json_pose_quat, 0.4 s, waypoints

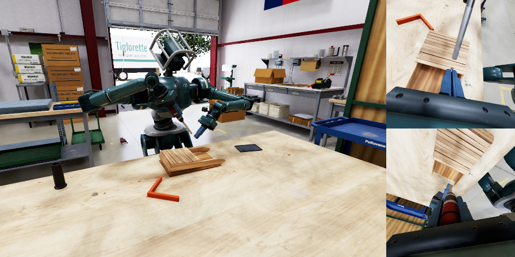R 357 -100 275, 0 58 -81, -81 -47 -33, 30. L 356 14 138, 0 -71 -71, -100 0 0, 2. Base. Camera 1267 -503 512, -84 46 -30, 48 88 1
{"right": {"position": [0.357, -0.100, 0.275], "rotation": [0.270, -0.847, 0.436, 0.141], "gripper": 0.030}, "left": {"position": [0.356, 0.014, 0.138], "rotation": [0.272, 0.654, -0.653, 0.269], "gripper": 0.002}, "base": [0.000, 0.000, 0.000]}

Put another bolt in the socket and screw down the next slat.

{"right": {"position": [0.355, -0.085, 0.261], "rotation": [0.271, -0.846, 0.436, 0.141], "gripper": 0.000}, "left": {"position": [0.356, 0.014, 0.139], "rotation": [0.271, 0.654, -0.653, 0.270], "gripper": 0.000}}
